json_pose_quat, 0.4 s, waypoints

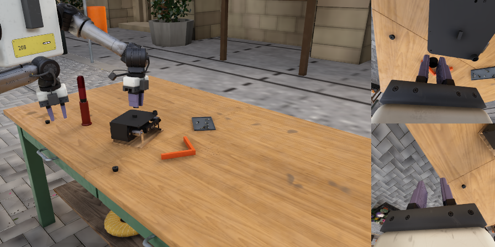R 376 -192 939, 0 11 -99, 66 75 8, 32. L 561 24 941, 0 -13 -99, 3 99 -13, 19. Base. Camera 1287 -961 1363, -42 82 -39, 89 45 -2
{"right": {"position": [0.376, -0.192, 0.939], "rotation": [0.019, -0.349, -0.935, -0.050], "gripper": 0.032}, "left": {"position": [0.561, 0.024, 0.941], "rotation": [0.001, -0.013, -0.998, 0.065], "gripper": 0.019}, "base": [0.000, 0.000, 0.000]}

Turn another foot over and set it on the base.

{"right": {"position": [0.380, -0.219, 0.933], "rotation": [0.002, -0.347, -0.938, 0.001]}, "left": {"position": [0.577, 0.009, 0.906], "rotation": [0.000, -0.039, -0.999, -0.001], "gripper": 0.000}}
